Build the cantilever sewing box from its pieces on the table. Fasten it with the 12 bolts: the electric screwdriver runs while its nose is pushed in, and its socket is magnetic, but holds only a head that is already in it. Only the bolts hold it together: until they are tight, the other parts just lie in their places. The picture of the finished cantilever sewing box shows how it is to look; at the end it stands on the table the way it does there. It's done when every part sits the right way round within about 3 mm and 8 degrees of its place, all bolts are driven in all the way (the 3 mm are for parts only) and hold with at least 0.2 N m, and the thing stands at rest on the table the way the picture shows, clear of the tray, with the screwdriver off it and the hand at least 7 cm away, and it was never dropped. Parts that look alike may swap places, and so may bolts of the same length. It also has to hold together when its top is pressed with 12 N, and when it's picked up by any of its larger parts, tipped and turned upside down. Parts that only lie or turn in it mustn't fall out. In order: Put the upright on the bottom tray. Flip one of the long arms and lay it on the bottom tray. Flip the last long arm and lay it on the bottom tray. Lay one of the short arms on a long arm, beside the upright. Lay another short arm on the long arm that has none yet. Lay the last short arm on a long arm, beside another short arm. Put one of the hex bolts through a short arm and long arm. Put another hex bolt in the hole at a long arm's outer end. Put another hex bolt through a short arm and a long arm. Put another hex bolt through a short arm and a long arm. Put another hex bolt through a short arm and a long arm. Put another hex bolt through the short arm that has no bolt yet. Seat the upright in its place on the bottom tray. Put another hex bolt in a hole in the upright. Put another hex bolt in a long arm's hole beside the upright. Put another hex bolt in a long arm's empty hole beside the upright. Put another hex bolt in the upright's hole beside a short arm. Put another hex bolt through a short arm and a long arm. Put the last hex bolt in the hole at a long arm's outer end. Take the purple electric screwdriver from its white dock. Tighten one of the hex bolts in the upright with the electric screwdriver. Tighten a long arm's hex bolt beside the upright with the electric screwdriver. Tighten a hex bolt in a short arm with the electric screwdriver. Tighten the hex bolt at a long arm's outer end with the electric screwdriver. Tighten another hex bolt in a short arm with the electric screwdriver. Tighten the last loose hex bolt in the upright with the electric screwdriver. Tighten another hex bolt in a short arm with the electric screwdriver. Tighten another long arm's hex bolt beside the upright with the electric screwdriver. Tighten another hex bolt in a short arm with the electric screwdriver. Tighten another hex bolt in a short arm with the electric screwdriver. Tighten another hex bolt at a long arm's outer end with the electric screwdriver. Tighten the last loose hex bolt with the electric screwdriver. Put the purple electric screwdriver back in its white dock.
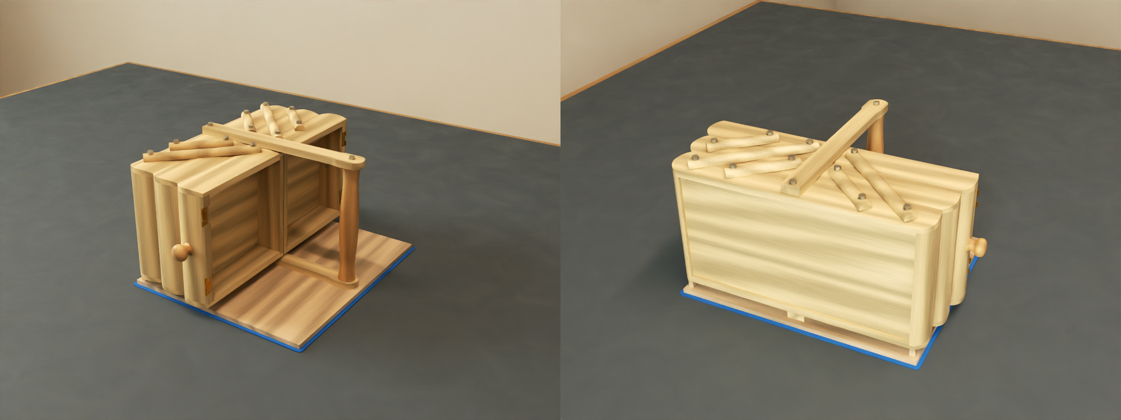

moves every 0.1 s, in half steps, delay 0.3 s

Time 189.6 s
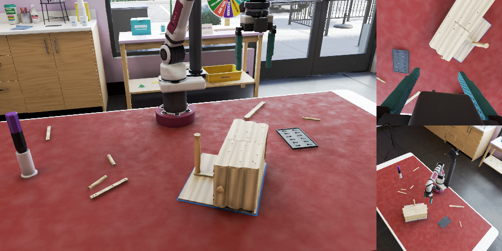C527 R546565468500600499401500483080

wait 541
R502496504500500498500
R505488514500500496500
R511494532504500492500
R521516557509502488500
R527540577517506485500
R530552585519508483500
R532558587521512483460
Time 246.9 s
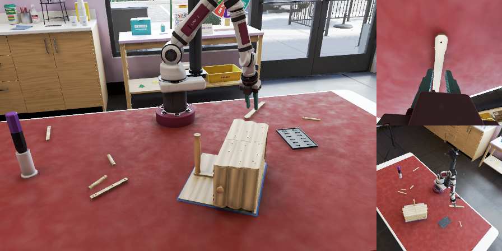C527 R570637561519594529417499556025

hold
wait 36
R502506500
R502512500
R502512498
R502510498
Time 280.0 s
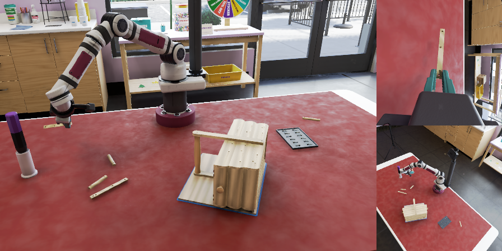C527 R391620496472566569497427569011

R559486471530456465500
R559486471532456465500
R559486471532456465500
R559488473534456464500
R559488471535458466500
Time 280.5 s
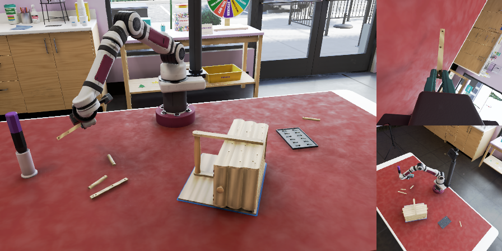C527 R407617490462558572449422536011

R559486471535458466500
R561486469537458466500
R561486467537458468500
R563488467539458470500
R567490467539458470500
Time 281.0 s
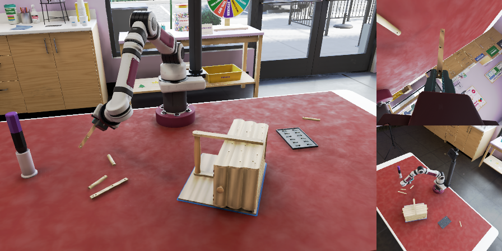C527 R422613483449549571422439486011

R569496467541458470500
R565504467541460470500
R551518474539468474500
R535532480533480481500
R521534485520490489500
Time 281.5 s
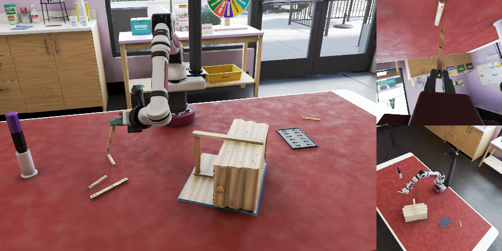C527 R440610475434541564425474440011

R515528487508496496500
R519520485500498498500
R525516479496500496500
R533520471487500487500
R538524464477500473500
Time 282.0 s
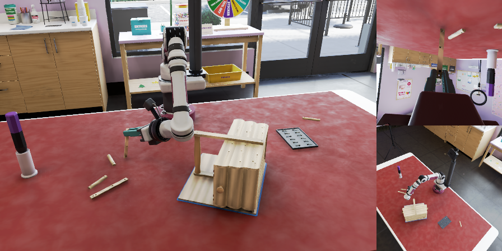C527 R449616469429535561435500424011

R538528464466500461500
R537530468460502456500
R533532473458502454500
R529532475460500454500
R523532479462500456500
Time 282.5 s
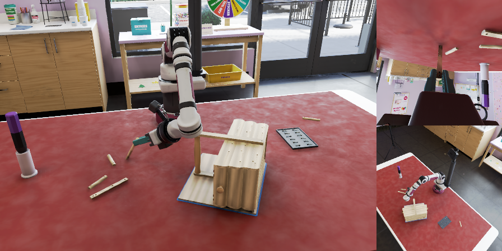C527 R457621462436555554436501424011

R521532481462502458500
R517534483462502458500
R515536483464500458500
R513538485466500461500
R509540488468500465500
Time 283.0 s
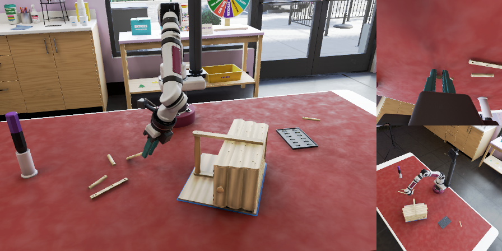C527 R464629457465589530435500424011

R506538492475500473500
R502534496483500481500
R500522500
R500510500
hold
